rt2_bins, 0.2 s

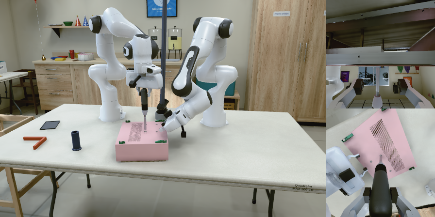R 495 -2 301, 0 0 -100, -34 -94 0, 33. L 501 92 132, 2 -82 -58, 100 2 0, 60. Camera 1748 316 617, -94 -17 -29, -17 99 -1

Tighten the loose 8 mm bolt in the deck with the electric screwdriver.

0 127 128 127 128 128 128 255 128 128 128 128 128 128 63
